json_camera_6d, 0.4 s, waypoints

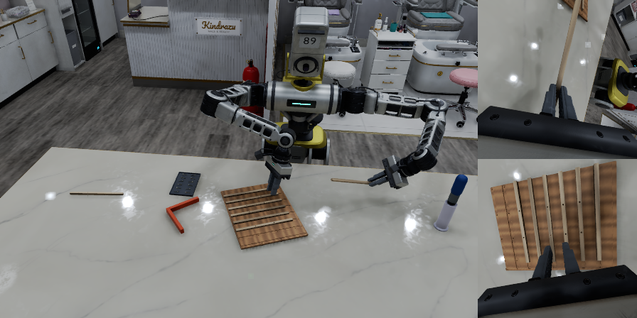R 122 114 1350, -21 90 39, -38 -44 81, 20. L 509 88 1387, -61 41 67, -11 -89 45, 8. Base. Camera 940, 0 -82 -57
{"right": {"position": [0.122, 0.114, 1.350], "rotation": [-0.903, -0.023, -0.430, -0.376, -0.441, 0.815], "gripper": 0.020}, "left": {"position": [0.509, 0.088, 1.387], "rotation": [-0.782, -0.203, -0.589, -0.106, -0.888, 0.447], "gripper": 0.008}, "base": [0.000, 0.000, 0.000]}

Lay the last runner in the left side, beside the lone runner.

{"right": {"position": [0.216, 0.080, 1.305], "rotation": [-0.794, 0.180, -0.581, -0.595, -0.034, 0.803], "gripper": 0.032}, "left": {"position": [0.396, 0.093, 1.358], "rotation": [-0.657, 0.005, -0.754, -0.203, -0.964, 0.171], "gripper": 0.000}, "base": [0.000, 0.000, 0.000]}
